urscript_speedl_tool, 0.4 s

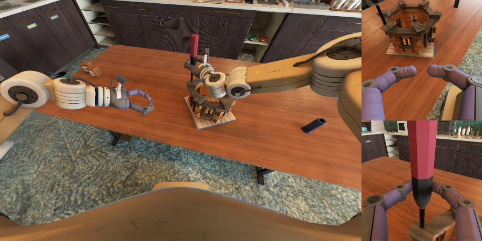R 60 310 563, -28 15 95, 96 3 28, 23, tips 0 -20 145, 0 20 146. L -112 345 330, 79 50 36, 41 0 -91, 15, tips 0 16 130, 0 -15 130. Base. Head 0 55. Camera 614, 0 82 57, 100 0 0

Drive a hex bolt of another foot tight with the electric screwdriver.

speedl(in_tool([-0.004, 0.000, 0.001, 0.00, 0.00, 0.00]), a=5) # right
rq_move(239) # right
set_thumb([0.000, 0.000, 0.000]) # right
set_index([0.000, 0.000, 0.000]) # right
speedl(in_tool([0.000, 0.000, 0.000, 0.00, 0.00, 0.00]), a=5) # left
rq_move(225) # left
set_thumb([0.000, 0.000, 0.000]) # left
set_index([0.000, 0.000, 0.000]) # left
set_base([0.000, 0.000, 0.000])
set_head([0.00, 0.00])
